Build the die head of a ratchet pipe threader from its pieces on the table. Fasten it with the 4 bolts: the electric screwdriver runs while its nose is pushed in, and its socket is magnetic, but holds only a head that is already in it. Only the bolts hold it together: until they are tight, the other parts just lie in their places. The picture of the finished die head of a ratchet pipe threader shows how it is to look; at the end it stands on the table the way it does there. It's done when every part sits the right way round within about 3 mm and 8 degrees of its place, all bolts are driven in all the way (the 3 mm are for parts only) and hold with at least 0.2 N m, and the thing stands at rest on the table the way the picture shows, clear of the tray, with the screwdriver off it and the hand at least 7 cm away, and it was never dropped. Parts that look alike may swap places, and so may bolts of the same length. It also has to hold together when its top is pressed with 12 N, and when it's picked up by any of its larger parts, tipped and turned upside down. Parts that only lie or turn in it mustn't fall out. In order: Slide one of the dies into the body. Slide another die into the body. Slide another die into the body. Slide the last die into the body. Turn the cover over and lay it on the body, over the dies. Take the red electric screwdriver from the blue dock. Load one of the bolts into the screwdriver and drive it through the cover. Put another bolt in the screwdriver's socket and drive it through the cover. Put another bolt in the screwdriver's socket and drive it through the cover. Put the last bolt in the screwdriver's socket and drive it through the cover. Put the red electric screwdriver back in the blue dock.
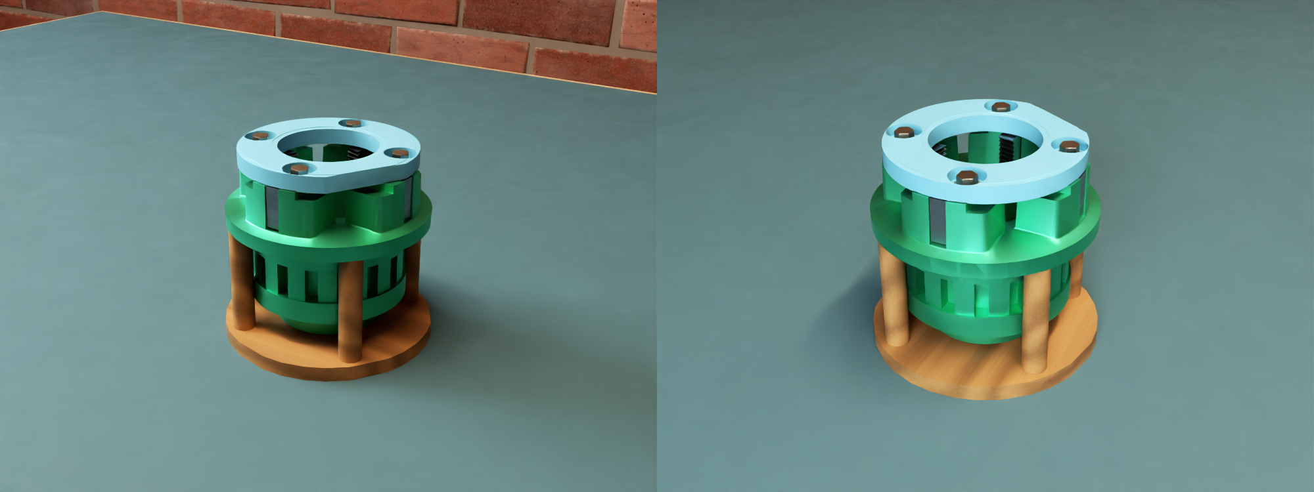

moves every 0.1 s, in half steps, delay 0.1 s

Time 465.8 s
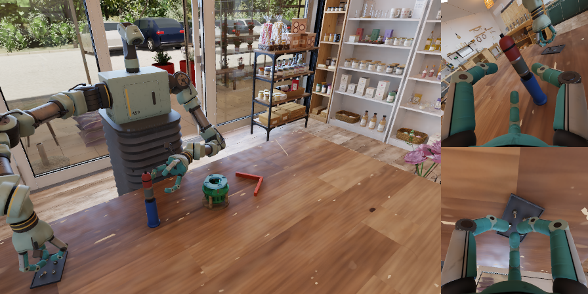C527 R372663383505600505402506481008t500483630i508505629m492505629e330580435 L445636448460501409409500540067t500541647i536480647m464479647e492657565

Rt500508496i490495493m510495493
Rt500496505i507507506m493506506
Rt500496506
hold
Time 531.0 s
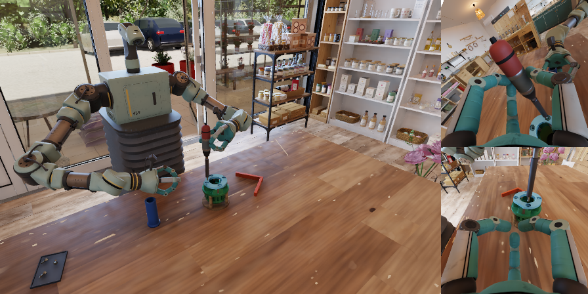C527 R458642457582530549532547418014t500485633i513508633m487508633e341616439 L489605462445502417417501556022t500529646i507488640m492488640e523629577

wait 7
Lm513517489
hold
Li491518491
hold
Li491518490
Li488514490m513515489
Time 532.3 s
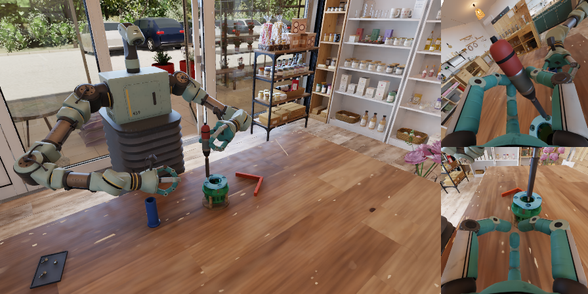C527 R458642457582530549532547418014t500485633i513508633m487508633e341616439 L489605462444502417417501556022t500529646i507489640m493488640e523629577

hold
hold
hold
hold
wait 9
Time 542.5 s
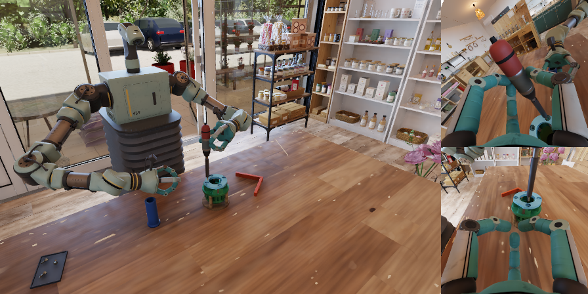C527 R458642457582530549532547418014t500485633i513508633m487508633e341616439 L489605462444502417417501556022t500529646i507488640m493488640e523629577

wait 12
L497498503
L496500501
L494502500
L493506499
L494510500
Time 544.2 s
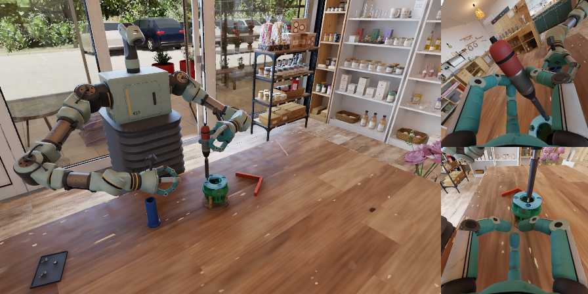C527 R458642457582530549532547418014t500485633i513508633m487508633e341616439 L488606462444502417417501556022t500529646i507488640m493488640e523629577

L496514501
L497514503
L499512501
L499508501
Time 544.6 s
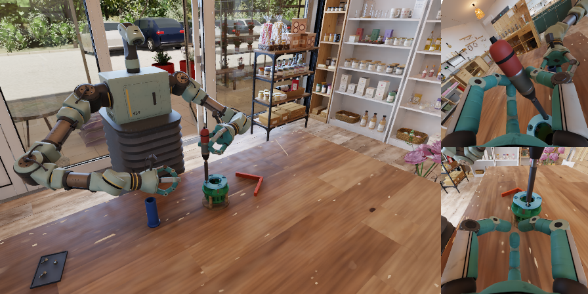C527 R458642457582530549532547418014t500485633i513508633m487508633e341616439 L488609462444502417417501556022t500529646i507488640m493488640e522631577

hold
hold
L499502501
Li488515489
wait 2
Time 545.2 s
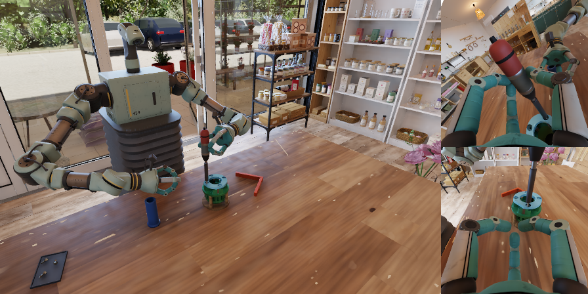C527 R458642457582530549532547418014t500485633i513508633m487508633e341616439 L488609462444502417417501556022t500529646i507488640m493488640e521632577

L499500501
L499498501
L499494501
L499488501
L499484501500500500500
L499480501
L497484503
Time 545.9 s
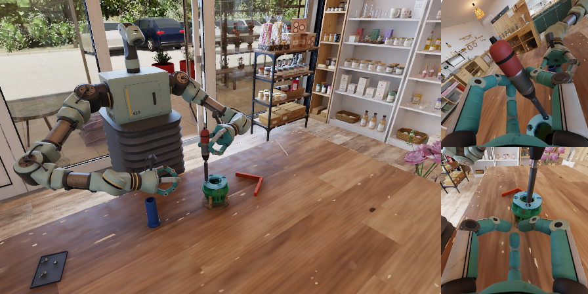C527 R458642457582530549532547418014t500485633i513508633m487508633e341616439 L488608461444502417417501556022t500529646i506488640m493488640e522631577

hold
hold
hold
hold
hold
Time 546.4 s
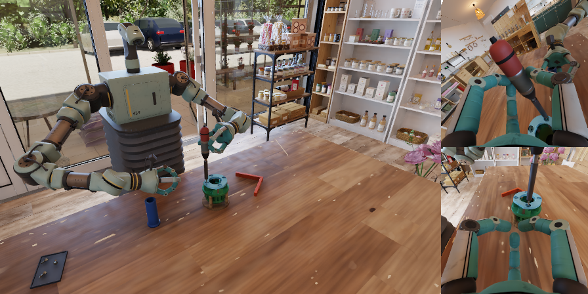C527 R458642457582530549532547418014t500485633i513508633m487508633e341616439 L488607461444502417417501556022t500529646i506488640m493488640e522630576

L499496501
hold
hold
hold
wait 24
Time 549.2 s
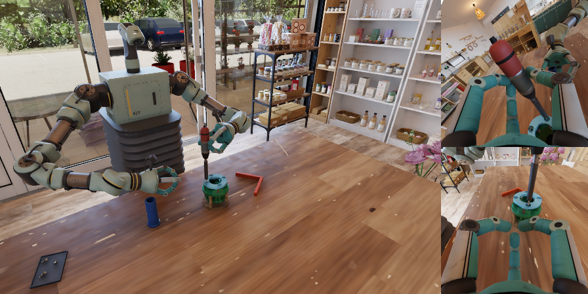C527 R458642457582530549532547418014t500485633i513508633m487508633e341616439 L488607461444502417417501556022t500529646i506488640m493488640e522630576

hold
hold
hold
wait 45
L500500503
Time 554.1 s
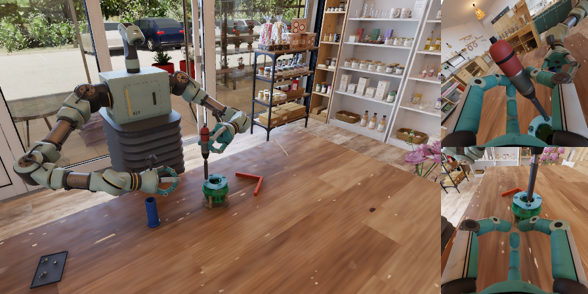C527 R458642457582530549532547418014t500485633i513508633m487508633e341616439 L488607461444502417417501556022t500529646i506488640m493488640e522630576

L500502503
L500506503
L499506504
L499508504
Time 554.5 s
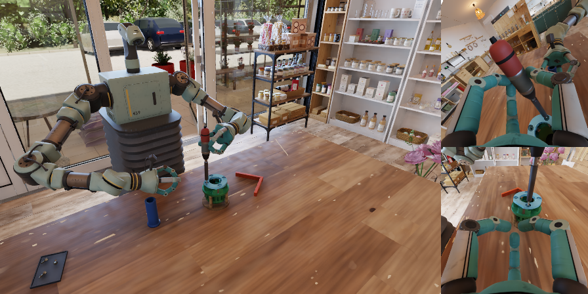C527 R458642457582530549532547418014t500485633i513508633m487508633e341616439 L488608461444502417417501556022t500529646i506488640m493488640e522631577

L499506501
L499504501
hold
hold
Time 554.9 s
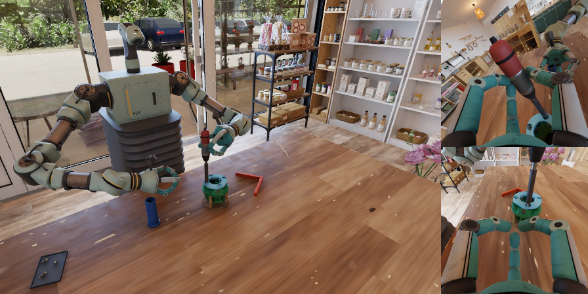C527 R458642457582530549532547418014t500485633i513508633m487508633e341616439 L488610462444502417417501556022t500529646i506488640m493488640e521632577

hold
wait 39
R496498499503502503500 L497498503
R493496496509504508500
R483494489519510518500 L497502503
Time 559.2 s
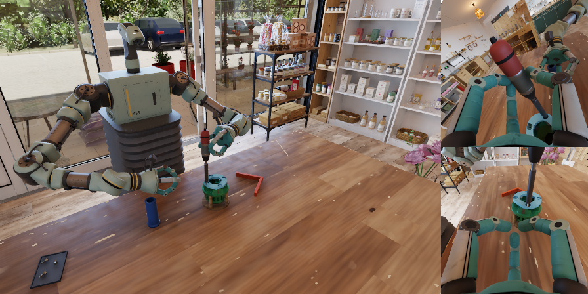C527 R458642457582530549531549418014t500485633i513508633m487508633e341616439 L488610462444502417417501556022t500529646i506488640m493488640e521632577

R474492483529514531500 L499502501
R464492474539520541500 L499504501
R459492468544524546500 L499504501
R457492467549528550500e481442488 L499506501
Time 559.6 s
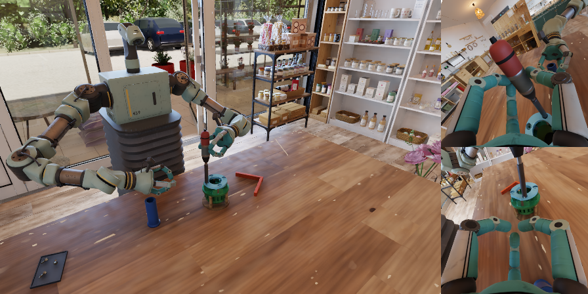C527 R453641453580537548512568428014t500485633i513508633m487508633e338611438 L488611462444502417417501556022t500529646i506488640m493488640e521632577

R459492465549532550500 L499504501
R459490465549534550500 L499504501
R457492464547536552500 L499506501
R457490464547538552500 Li488515490
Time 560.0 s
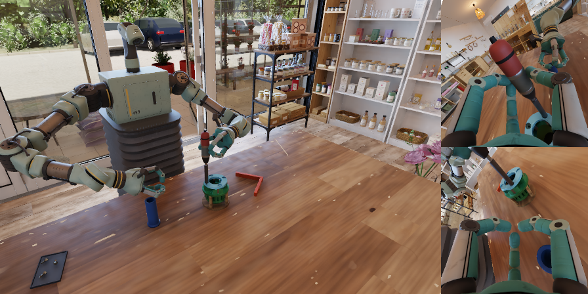C527 R445641446576547545475585453014t500485633i513508633m487508633e334601436 L488612462445502417417501556022t500529646i507488640m493488640e520633577

R457492464546540550500 L499506501
R457492464544542549500
R456492465543544548500e491454497
R456492465543546548500
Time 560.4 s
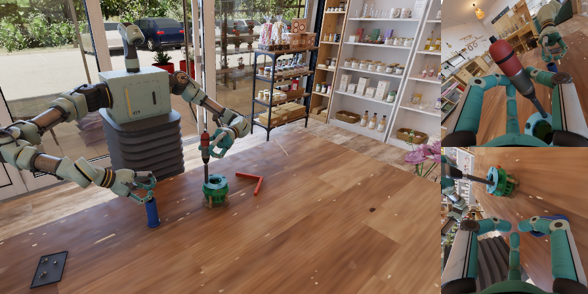C527 R437640439570558541441580489014t500485633i513508633m487508633e330592435 L488612462445502417417501555022t500529646i507488640m493488640e520633577

R454494464542546546500 L499506501
R457498464540548545500
R459500465537550545500
R459502465536552543500 L500506503
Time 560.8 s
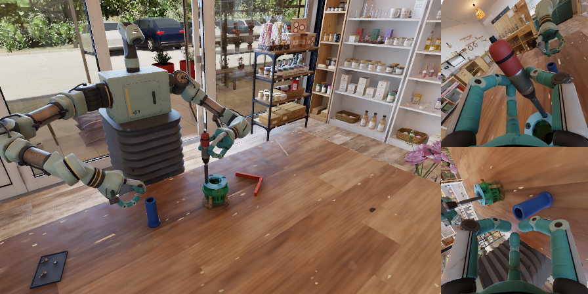C527 R429640432564567538423557528014t500485633i513508633m487508633e328585436 L488612461445502417417501555022t500529646i507488640m493488640e520633577

R459502465536554543500
R459504465534554542500
R461502465533556541500 L497506503
R461502465530558541500e506470500
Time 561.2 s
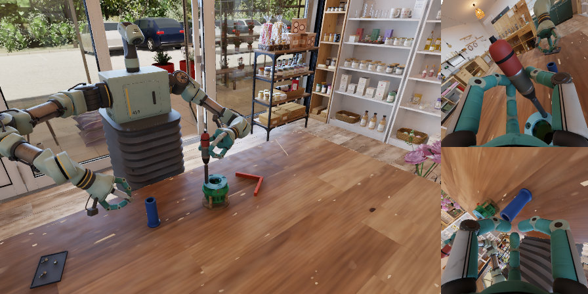C527 R421641425557576533428526564014t500485633i513508633m487508633e326580436 L488612461445502417417501555022t500529646i507488640m493488640e520633578

R460500467530560541500 L497508503
R457502467529560539500
R457500467527562538500 L500506503
R457504467525564538500
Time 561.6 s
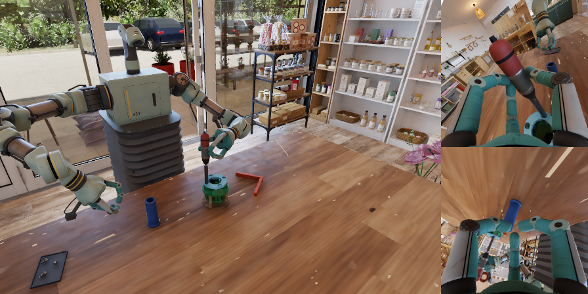C527 R413642418548583528455496589014t500485633i513508633m487508633e326575436 L488613461445501417417501555022t500529646i507488640m493488640e520635577

R459506465523564536500
R460506467522566535500
R459506465520566534500 L500508503
R460502467519568532500
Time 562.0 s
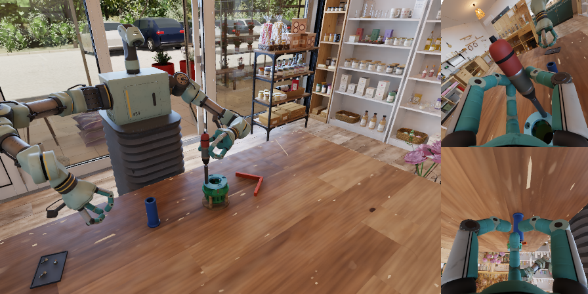C527 R405643411539589522498477597014t500485633i513508633m487508633e326572437 L488613461445502417417501555022t500529646i507488640m493488640e520634577

R457502467516568532500
R459504468513570530500
R457508467513570530500
R457510467512572528500 L497508503
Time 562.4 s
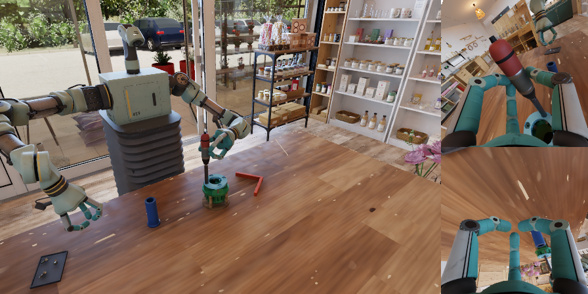C527 R397645404530594516544471585014t500485633i513508633m487508633e326569437 L488613462445502417417501555022t500529646i507488640m493488640e520635577

R459512465509572528500
R457512467507572527500e507506496
R457514467505574524500e503516494
R456514465503574523500
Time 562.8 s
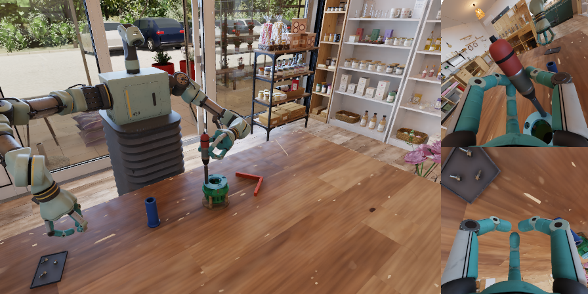C527 R389647397520597510581478554014t500485633i513508633m487508633e327568437 L488614462445501417417501555022t500529646i507488640m493488640e520635578

R456518465500576523500
R459518465499576521500
R460518467497576520500
R460516467496576518500e511516494 L500506503
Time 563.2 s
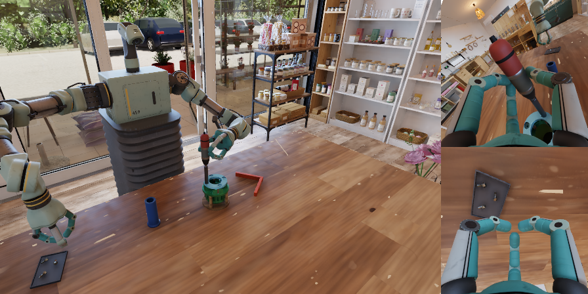C527 R380651390510599504599490510014t500485633i513508633m487508633e327570436 L487614462445502417417501555022t500529646i507488640m493488640e519634578

R457514467493576518500
R457514467492576517500
R459514465490574516500
R466518469490568513500
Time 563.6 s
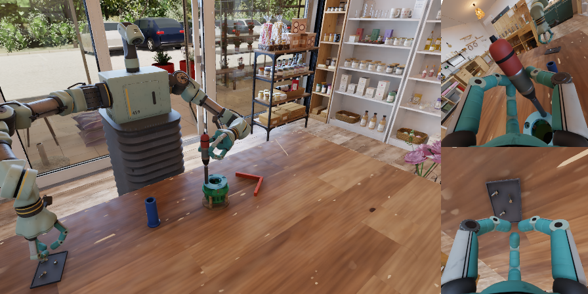C527 R372654383499600498593500463014t500485633i513508633m487508633e328572436 L488614461445502417417501555021t500530647i506489639m494489639e519634578

R470522474490558510500 Lt500470485i489513491m510514491
R479528482490542507500 Li489514490
R486532489493526504500 Lt500471486i489515490
R496528496496514501500
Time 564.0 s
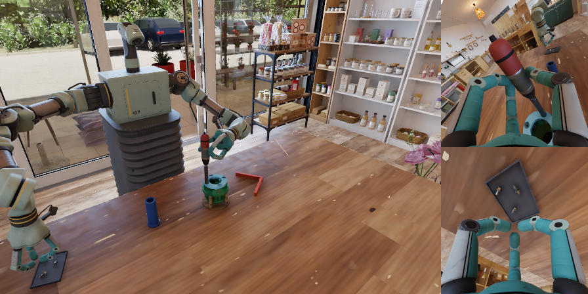C527 R367659378491599494575502433014t500485633i513508633m487508633e331575435 L488614462445502417417501555021t500529646i506488640m495488640e519634578

R499520499499506501500
Lm510516491
R500502503
hold
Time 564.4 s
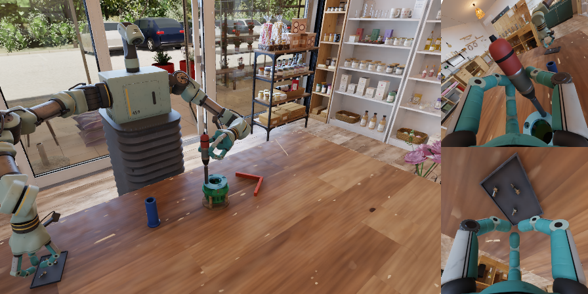C527 R366663377490599493572502430014t500485633i513508633m487508633e332578434 L488614461445502417417501555021t500529646i506488640m495488640e519634578

hold
hold
hold
hold
hold
Li489516490
hold
hold
hold
hold
Lm509517490
hold
hold
hold
hold
hold
hold
hold
hold
hold
hold
hold
hold
hold
hold
Li489517489
hold
Lm508518490
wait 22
Lm507519491
hold
hold
hold
hold
hold
hold
hold
hold
Li490517489
hold
hold
hold
hold
hold
hold
hold
Lm506519491
hold
hold
hold
hold
hold
hold
hold
hold
hold
hold
hold
hold
hold
Li490517490
hold
hold
hold
Lm505520492
R500498503
R500502503501500499500
R500506503
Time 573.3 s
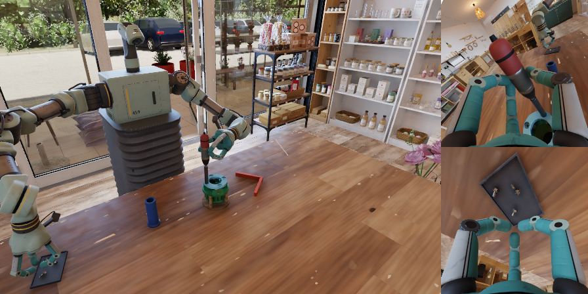C527 R366663378490599493572502431014t500485633i513508633m487508633e332578434 L488614462445502417417501555021t500529646i506488640m495488640e519634578

R500510503501498496500
R500510503503498494500
R497510503
R499508501504500496500
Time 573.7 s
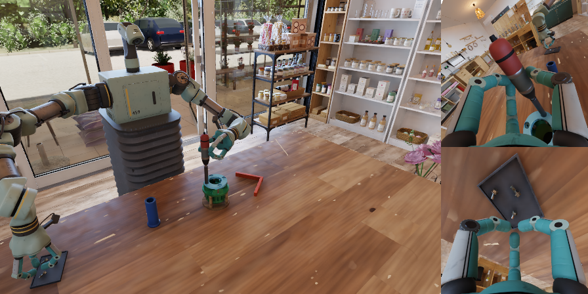C527 R366666378493600495573501431014t500485633i513508633m487508633e332579434 L488614461445502417417501555021t500529646i506488640m495488640e519634578

R499508501
R499508501503498494500
R500510503
R499510504503498494500
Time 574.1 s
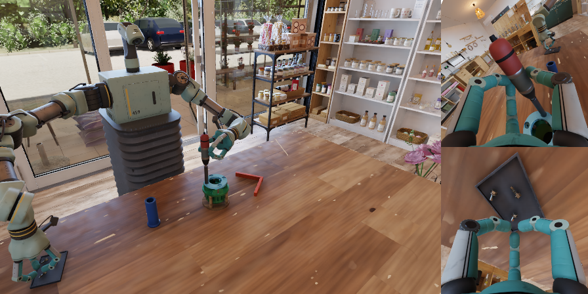C527 R366668378496600497573501432014t500485633i513508633m487508633e332581434 L488614461445502417417501555021t500529646i506488640m495488640e519634578

R499510504
R497510503504500496500
R500510503
R500510503503500497500
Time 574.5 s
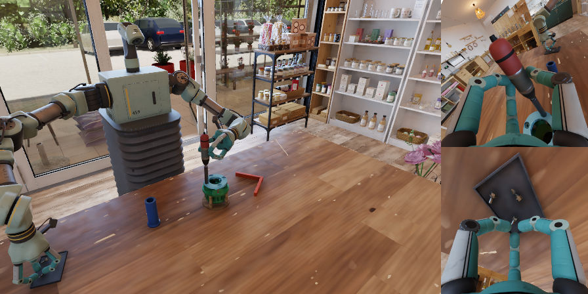C527 R366671378498600499573500432014t500485633i513508633m487508633e332583434 L488614462445502417417501555021t500529646i506488640m495488640e519634578

R500510503
R500508503
R501508501
R500508503
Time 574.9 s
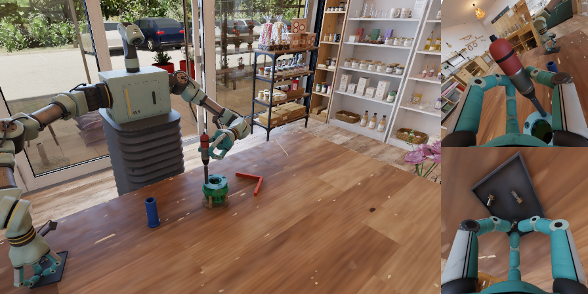C527 R366673378499600500573500432014t500485633i513508633m487508633e333585434 L488614461445502417417501555021t500529646i506488640m495488640e519634578

R500510503 Lm504520492
R500508503
R500506503
R500496503 L500496503500500500500
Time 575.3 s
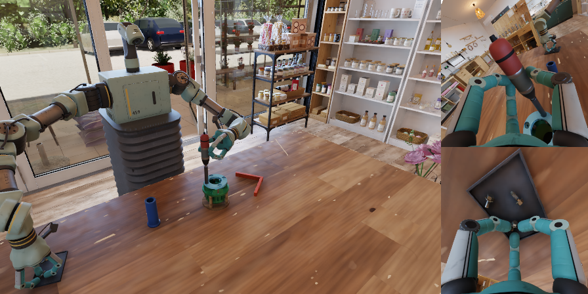C527 R366675378499600500573500432014t500485632i513507632m487508632e334586434 L488614462445502417417501555021t500529646i506488640m494488640e519634578

hold
Rt500499500
Li491517490
hold
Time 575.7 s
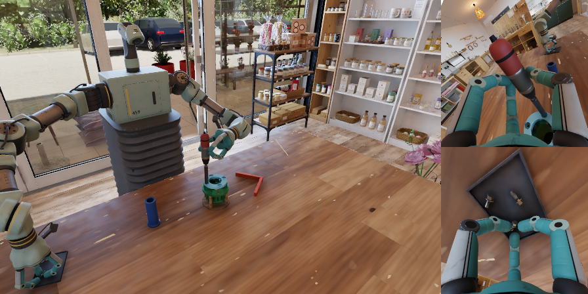C527 R366675378499600500573500432014t500485632i513508632m487508633e334586434 L488613461445501417417501555021t500529646i506488640m494488640e520634578

hold
hold
Rt500505500i496498500m504497500
hold
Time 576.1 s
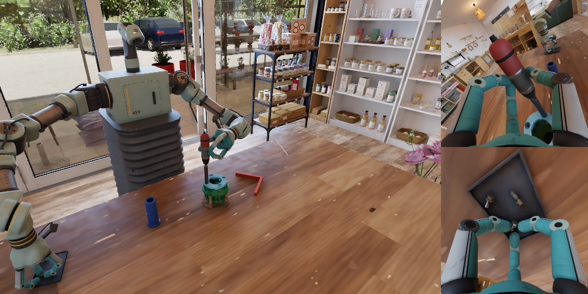C527 R366675378499600500573500432014t500485632i513508633m487508633e334586434 L488613461445501417417501555021t500529646i506488640m494488640e520634578

Rt500505500i496497500m504497500
Rt500499500i501500500m505498500
R500498503t500498500m505498500
Ri502501500m505498500
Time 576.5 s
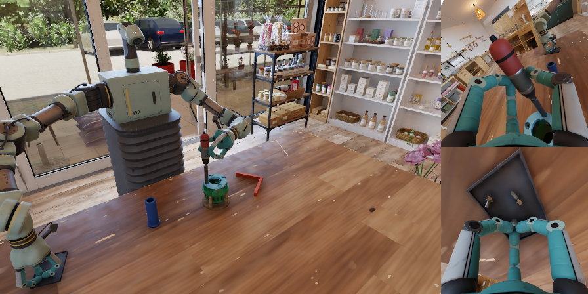C527 R366675378499600500573500432005t500488633i510506633m492504633e333586434 L488613461445501417417501555021t500529646i506488640m494488640e520634578

Rt500504498i495497497m502498497
Rt500507496i490495494m506496494
R500498503t500510494i487493491m509495491
R500498503m509495492 Li491518490
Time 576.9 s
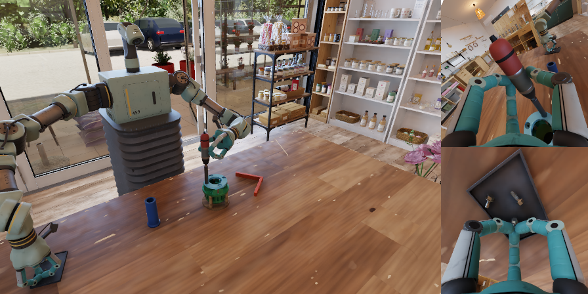C527 R366675378499600500573500432000t500491631i508505631m496502631e334586434 L488613461445501417417501555021t500529646i506488640m494488640e520634578

Ri489493492
R500498503
Rt500508495m510495492
R500500503
